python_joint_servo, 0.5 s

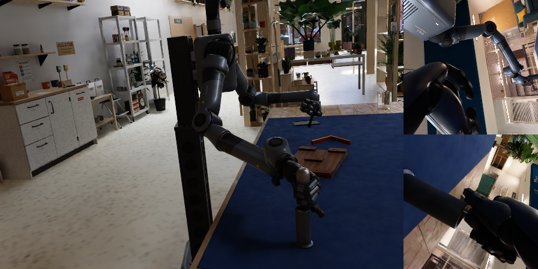R joints -17 28 34 73 -41 -28 0, 254 -832 135, -36 -87 -33, 93 -34 -10, 0, tips 67 95 78, 23 31 74, 6 27 62, -12 25 60. L joints 17 15 -12 78 123 -93 -152, 480 -11 190, 28 -96 -6, 82 27 -50, 4, tips 17 -32 108, 25 -61 109, 6 -44 75, -13 -40 67. Torso joints 726. Base. Camera 112 -1692 576, -10 96 -25, 99 7 -11
right.servo_j([-0.302, 0.490, 0.597, 1.272, -0.708, -0.492, -0.006])
right.gripper.move(0.000)
right.move_thumb(0.067, 0.095, 0.078)
right.move_index(0.023, 0.031, 0.074)
right.move_middle(0.006, 0.027, 0.062)
right.move_ring(-0.012, 0.025, 0.060)
left.servo_j([0.291, 0.264, -0.209, 1.354, 2.146, -1.620, -2.650])
left.gripper.move(0.004)
left.move_thumb(0.017, -0.032, 0.108)
left.move_index(0.025, -0.061, 0.109)
left.move_middle(0.006, -0.044, 0.075)
left.move_ring(-0.013, -0.040, 0.067)
torso.move(0.726)
base.move(0.000, 0.000, 0.000)

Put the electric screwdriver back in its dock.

right.servo_j([-0.306, 0.493, 0.597, 1.267, -0.711, -0.486, -0.009])
right.move_thumb(0.067, 0.095, 0.079)
right.move_index(0.028, 0.084, 0.105)
right.move_middle(0.006, 0.084, 0.111)
right.move_ring(-0.016, 0.081, 0.106)
left.servo_j([0.291, 0.263, -0.209, 1.355, 2.145, -1.618, -2.650])
left.move_middle(0.006, -0.044, 0.074)
left.move_ring(-0.013, -0.040, 0.066)
